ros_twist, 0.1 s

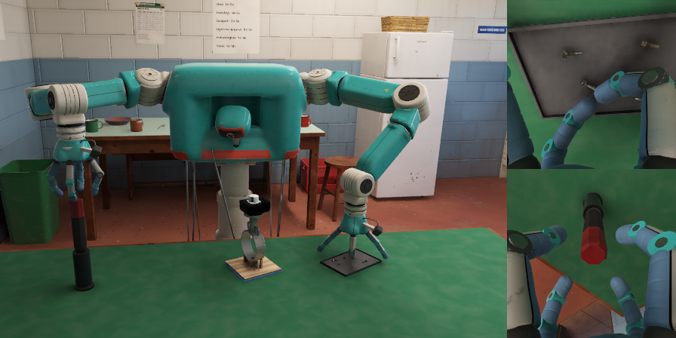R 485 -390 249, 1 0 -100, 8 -100 0, 62, tips 0 -38 123, 38 0 123, 0 38 123, -37 0 123. L 382 315 15, -1 0 -100, 95 -31 -1, 3, tips 0 13 108, 91 0 113, 0 -3 106, -89 0 114. Base. Camera 1522 -62 587, -96 8 -27, 8 100 1

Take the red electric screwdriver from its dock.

right_twist: {linear: {x: -0.005, y: 0.004, z: -0.011}, angular: {x: 0.00, y: 0.00, z: 0.00}}
right_gripper: {position: 0.062}
right_thumb: {thumb_x: 0.000, thumb_y: 0.000, thumb_z: 0.000}
right_index: {index_x: 0.000, index_y: 0.000, index_z: 0.000}
right_middle: {middle_x: 0.000, middle_y: 0.000, middle_z: 0.000}
right_ring: {ring_x: 0.000, ring_y: 0.000, ring_z: 0.000}
left_twist: {linear: {x: 0.000, y: 0.000, z: 0.000}, angular: {x: 0.00, y: 0.00, z: 0.00}}
left_gripper: {position: 0.002}
left_thumb: {thumb_x: 0.000, thumb_y: 0.000, thumb_z: 0.000}
left_index: {index_x: -0.022, index_y: 0.000, index_z: 0.010}
left_middle: {middle_x: 0.000, middle_y: 0.000, middle_z: 0.000}
left_ring: {ring_x: 0.033, ring_y: 0.000, ring_z: 0.016}
cmd_vel: {linear: {x: 0.000, y: 0.000}, angular: {z: 0.00}}
